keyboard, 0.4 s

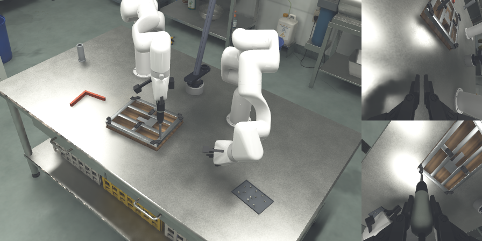R -52 965 1212, 0 100 0, -16 0 99, 31. L 176 1146 1102, -49 65 57, 9 -62 78, 8. Camera 1989, 2 66 75, 100 -3 0

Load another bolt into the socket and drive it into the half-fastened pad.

R> x31 L> d55 r2 s40 i9 q18 l22
